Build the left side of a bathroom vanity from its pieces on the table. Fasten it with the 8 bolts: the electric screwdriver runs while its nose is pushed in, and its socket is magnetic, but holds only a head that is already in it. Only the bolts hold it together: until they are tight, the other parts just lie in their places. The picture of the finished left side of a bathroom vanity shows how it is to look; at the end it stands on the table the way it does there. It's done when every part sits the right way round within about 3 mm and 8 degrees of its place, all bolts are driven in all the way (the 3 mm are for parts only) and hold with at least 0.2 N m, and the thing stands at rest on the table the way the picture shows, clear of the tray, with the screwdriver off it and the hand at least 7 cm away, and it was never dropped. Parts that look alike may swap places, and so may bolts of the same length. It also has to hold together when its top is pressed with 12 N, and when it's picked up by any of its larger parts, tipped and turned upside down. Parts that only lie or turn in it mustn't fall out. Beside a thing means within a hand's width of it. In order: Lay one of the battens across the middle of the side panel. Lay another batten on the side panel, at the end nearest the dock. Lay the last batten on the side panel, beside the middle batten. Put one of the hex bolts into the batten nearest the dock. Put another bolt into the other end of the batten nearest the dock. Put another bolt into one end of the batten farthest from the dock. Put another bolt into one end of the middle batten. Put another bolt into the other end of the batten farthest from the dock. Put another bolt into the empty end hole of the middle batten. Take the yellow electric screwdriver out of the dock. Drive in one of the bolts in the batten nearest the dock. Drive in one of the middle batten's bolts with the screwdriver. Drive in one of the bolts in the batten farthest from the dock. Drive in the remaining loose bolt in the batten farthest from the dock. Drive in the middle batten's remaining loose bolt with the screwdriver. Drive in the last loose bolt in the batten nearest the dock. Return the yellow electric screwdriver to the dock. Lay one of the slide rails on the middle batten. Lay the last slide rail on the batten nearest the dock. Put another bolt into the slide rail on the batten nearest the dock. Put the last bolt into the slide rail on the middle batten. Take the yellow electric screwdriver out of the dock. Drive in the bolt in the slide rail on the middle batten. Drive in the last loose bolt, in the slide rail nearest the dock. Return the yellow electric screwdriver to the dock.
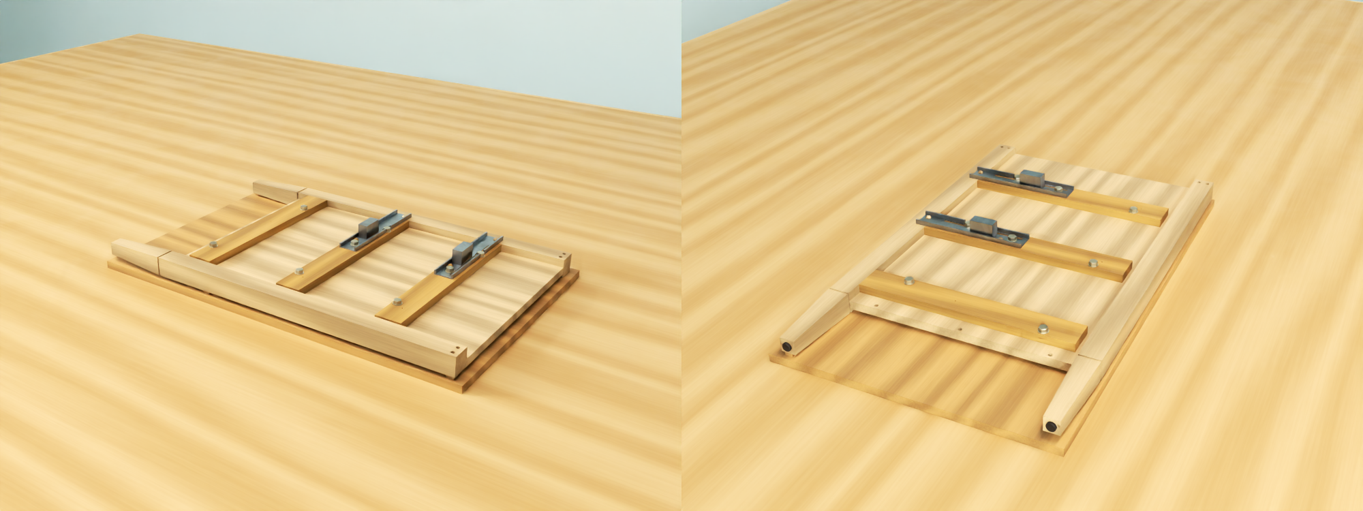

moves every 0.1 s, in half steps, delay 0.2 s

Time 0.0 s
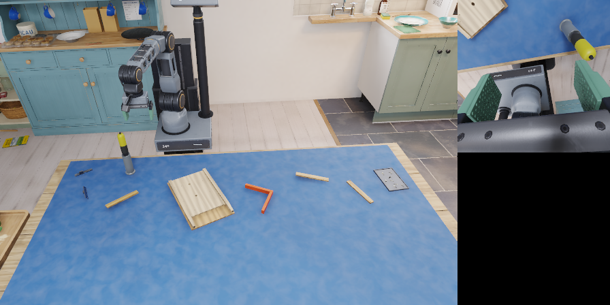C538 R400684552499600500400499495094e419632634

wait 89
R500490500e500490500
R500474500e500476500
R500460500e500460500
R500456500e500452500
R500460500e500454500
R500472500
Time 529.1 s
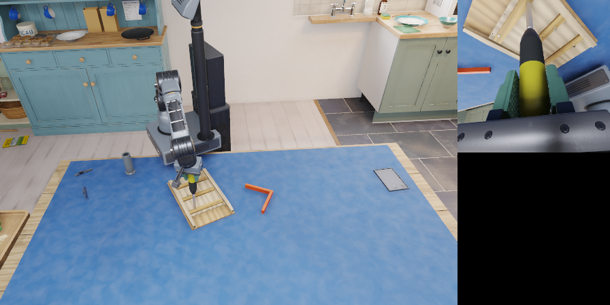C538 R458721498505596528402499521032e434649563

R500502500500500500500
R500500500
R494500501500500497500
R485504503497500490500
R472506506496500482500
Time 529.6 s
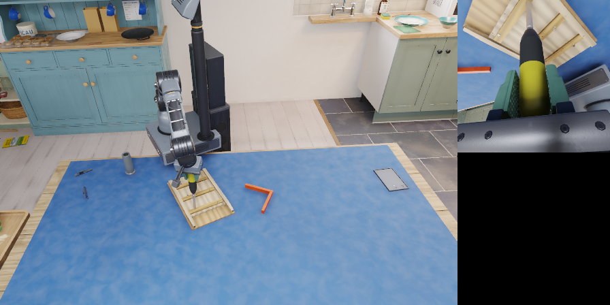C538 R458720498505596528402499521032e434649563

R463506509496500476500
R457508509495500473500
R456510511495500473500
R457512512495500473500
R457516512495500473500
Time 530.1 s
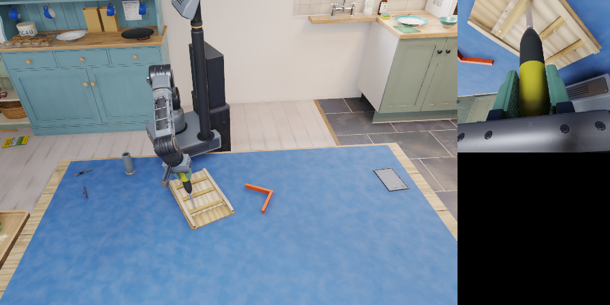C538 R449721500524594524404519520032e427644566

R460520512496500476500
R467520510499500479500
R474518507498500483500
R479514507500498487500
R485508506501498493500
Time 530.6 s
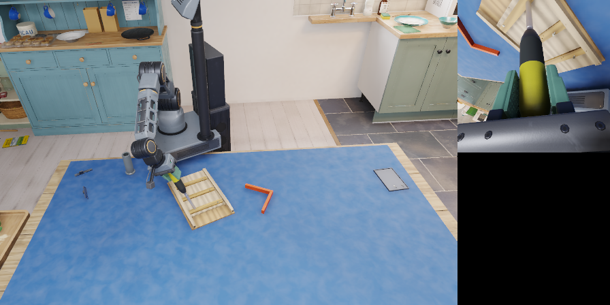C538 R439724502546587519412543519032e418641568

hold
R500502503503500500500
R502498501
hold
R500498503
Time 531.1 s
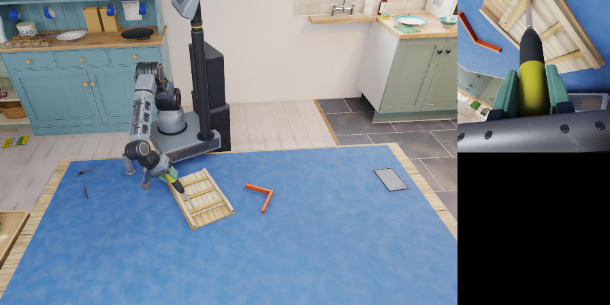C538 R436725503551584517414548518032e415642568

hold
hold
hold
hold
hold
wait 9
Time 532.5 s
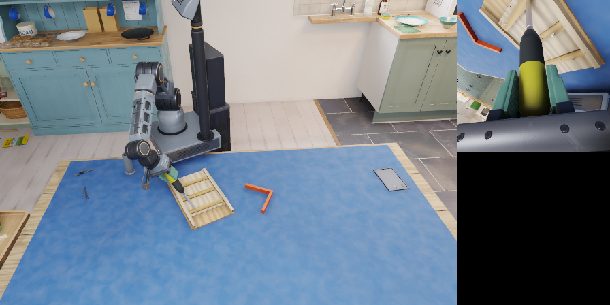C538 R436725503551584517414548518032e415641568

R499496502
R499484502
R500468503502498501500
R503456502501494506500
R507452508500488510500
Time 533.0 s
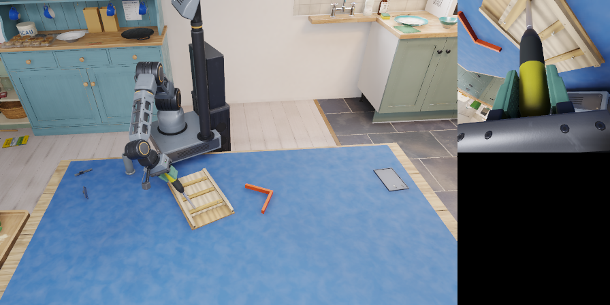C538 R436724503551584519414548518032e415641568

R511456511499482517500
R513462516498478522500
R516468518499476524500
R518472519500474526500
R520480523500472526500
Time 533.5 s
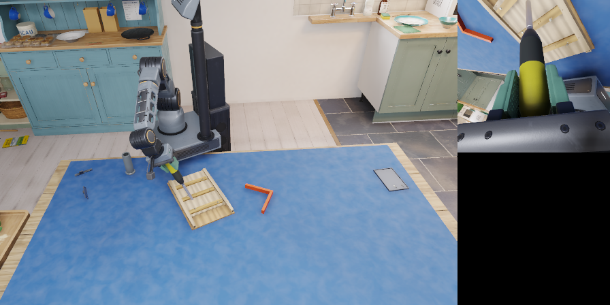C538 R438713505537590524407536507032e419638573

R521488525500474526500
R521496525500476523500
R517500524501478521500
R515506522501480518500
R515510522500482516500
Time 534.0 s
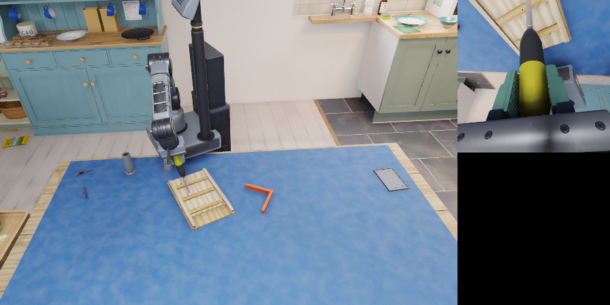C538 R444709511508595529402513484032e426635576

R512514520500486513500
R509518517500490510500
R505522509499494507500
R503522502
R501514498
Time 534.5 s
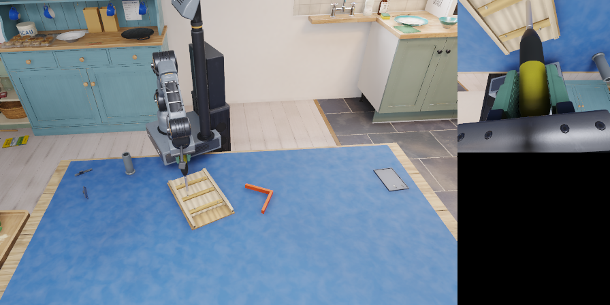C538 R447712516491595530405500470032e431635578

hold
hold
hold
hold
hold
hold
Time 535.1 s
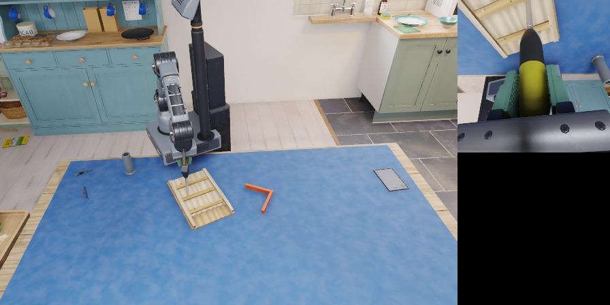C538 R448715516489595530405499469032e431636577

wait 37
R498500499
R497504498
R497506498
R498506499
R499506502
R499506502
R500506500
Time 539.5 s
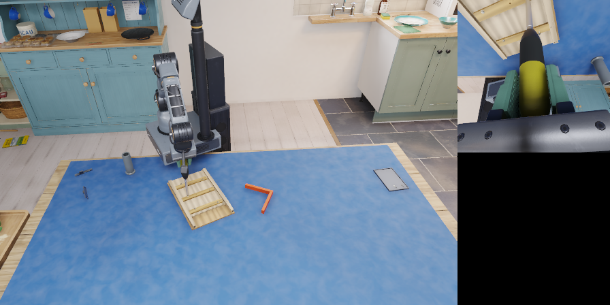C538 R447717516489595529405499469032e431636576

R500506500
R500506500
R500508500
hold
R499506502
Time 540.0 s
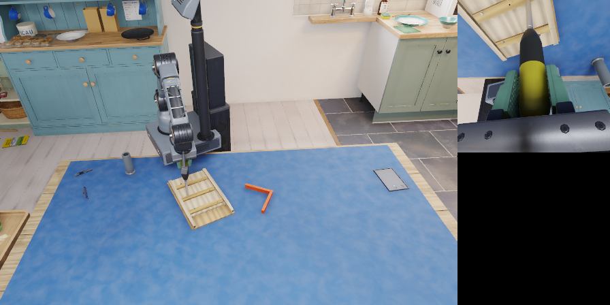C538 R447718516489595529405498469032e432636576

R499508502
hold
hold
R499506502
R499508502
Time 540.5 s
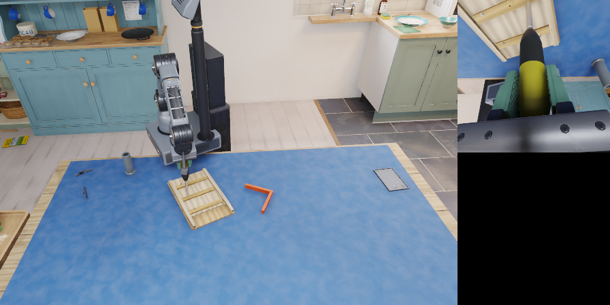C538 R447719516489595529405499469032e432636576

hold
hold
hold
R499508502
hold
